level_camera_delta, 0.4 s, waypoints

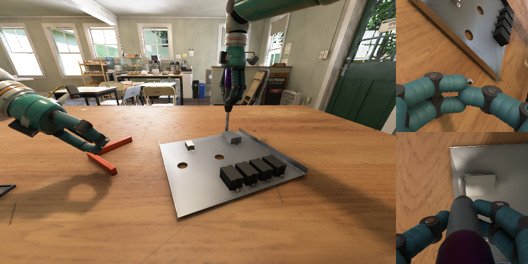R 101 89 473, -4 100 -1, 35 0 -94, 19, tips 0 -19 145, 12 19 147, -12 17 146. L -195 148 261, 78 62 7, 54 -62 -58, 0, tips 0 5 129, 12 -4 130, -12 -3 130. Base. Head 0 24. Camera 234, 0 41 91, 100 0 0

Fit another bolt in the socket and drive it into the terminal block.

R500510500499500500486t500530483i500474489m500475489 L528500506501500482500t500497498i500503498m500503498 B500500500 E500500
